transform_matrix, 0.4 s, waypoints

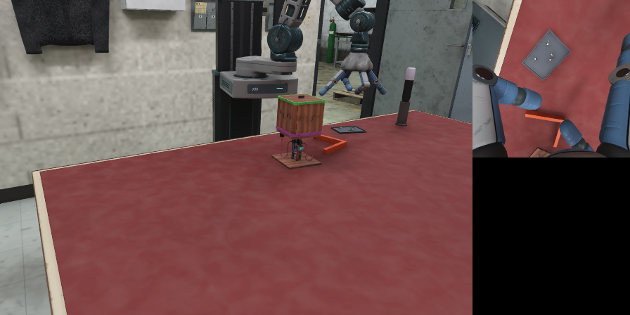R 433 286 909, 0 0 -100, 100 -7 0, 40, tips 0 -29 128, 124 0 138, 0 29 127, -124 0 138. Base. Camera 1627 -490 1169, -90 25 -36, 26 97 2
matrix: 0.070 0.998 0.002 0.433 0.998 -0.070 -0.002 0.286 -0.002 0.003 -1.000 0.909; gripper: 0.040; thumb: 0.000 -0.029 0.128; index: 0.124 0.000 0.138; middle: 0.000 0.029 0.127; ring: -0.124 0.000 0.138
base: 0.000 0.000 0.000

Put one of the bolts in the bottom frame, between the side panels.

matrix: -0.237 0.972 0.003 0.428 0.972 0.237 -0.001 0.287 -0.002 0.003 -1.000 0.912; gripper: 0.012; thumb: 0.000 -0.014 0.128; middle: 0.000 0.015 0.128
